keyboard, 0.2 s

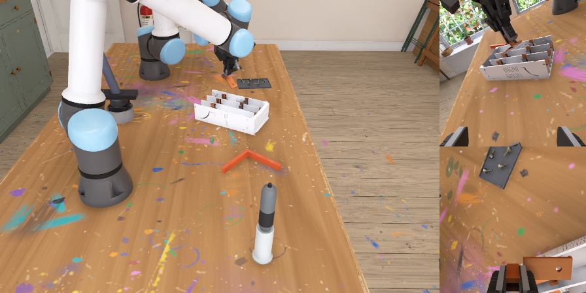R 31 512 1277, -12 88 47, 48 46 -74, 12. L 51 538 1507, 10 45 -89, -92 39 9, 85. Camera 1437, 0 56 83, 100 0 0

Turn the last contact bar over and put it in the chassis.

R> d8 f6 s45 k7 q9 l6 x12 L> d19 r3 s1 i11 e6 l8
